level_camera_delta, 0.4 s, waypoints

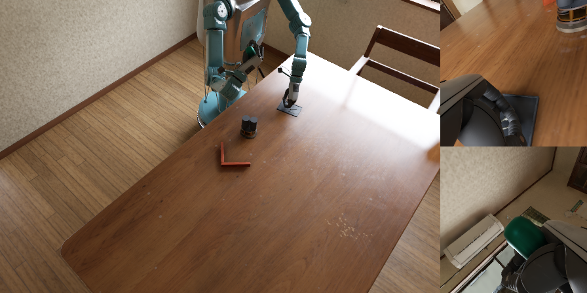R 142 821 1181, 6 -38 92, 90 -39 -22, 0, tips 12 38 123, 18 44 122, 6 42 75. L 350 1267 1265, -31 95 6, -18 -12 98, 0, tips 18 -40 106, 19 -51 107, 6 -45 63. Base. Camera 2031, 1 79 61, 100 -1 0

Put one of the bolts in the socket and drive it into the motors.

R500500500499500500500t507534483i505477485m500500497 L501502493500500500500t501495498i501503498m500501500 B500500500
